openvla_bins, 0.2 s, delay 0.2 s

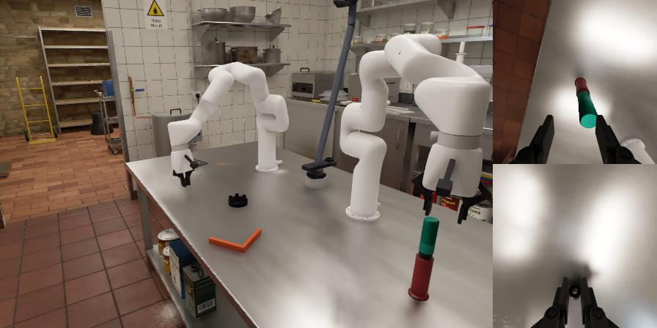R -291 80 1536, 13 97 19, -70 23 -67, 15. L 449 102 727, 2 95 31, -78 -18 60, 56. Camera 584, -2 -95 -31

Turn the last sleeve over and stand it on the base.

130 131 127 148 122 146 1 128 128 128 128 128 128 162
